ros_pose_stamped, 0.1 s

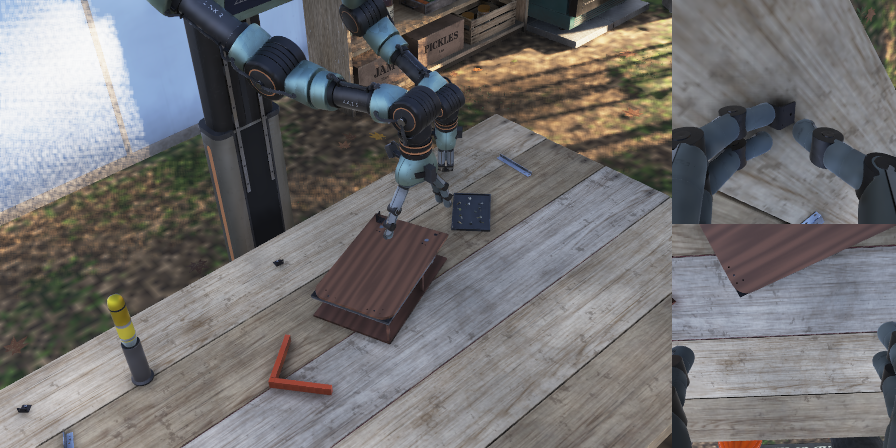R 619 -46 1068, 0 0 -100, 0 100 0, 126, tips 0 -75 146, 12 74 147, -12 74 147. L 253 410 794, -20 21 -96, -67 68 28, 13, tips 0 15 144, 12 -15 145, -12 -16 146. Base. Camera 1482 -855 2012, -63 45 -63, 63 77 -8
right_pose: {position: {x: 0.6194, y: -0.0457, z: 1.0683}, orientation: {x: 0.000, y: -1.000, z: 0.000, w: 0.002}}
right_gripper: {position: 0.1261}
right_thumb: {thumb_x: 0.0000, thumb_y: -0.0749, thumb_z: 0.1456}
right_index: {index_x: 0.0115, index_y: 0.0736, index_z: 0.1467}
right_middle: {middle_x: -0.0115, middle_y: 0.0737, middle_z: 0.1467}
left_pose: {position: {x: 0.2535, y: 0.4100, z: 0.7940}, orientation: {x: 0.374, y: -0.916, z: -0.134, w: 0.053}}
left_gripper: {position: 0.0129}
left_thumb: {thumb_x: 0.0000, thumb_y: 0.0149, thumb_z: 0.1438}
left_index: {index_x: 0.0115, index_y: -0.0145, index_z: 0.1452}
left_middle: {middle_x: -0.0115, middle_y: -0.0157, middle_z: 0.1456}
base: {forward: 0.0000, left: 0.0000, turn_left: 0.000}

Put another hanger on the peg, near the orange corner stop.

right_pose: {position: {x: 0.6191, y: -0.0455, z: 1.0684}, orientation: {x: 0.000, y: -1.000, z: 0.000, w: 0.002}}
left_pose: {position: {x: 0.2539, y: 0.4101, z: 0.7830}, orientation: {x: 0.374, y: -0.916, z: -0.133, w: 0.052}}
left_gripper: {position: 0.0202}
left_thumb: {thumb_x: 0.0000, thumb_y: 0.0194, thumb_z: 0.1458}
left_index: {index_x: 0.0115, index_y: -0.0185, index_z: 0.1463}
left_middle: {middle_x: -0.0115, middle_y: -0.0185, middle_z: 0.1466}
base: {forward: 0.0000, left: -0.0001, turn_left: 0.000}
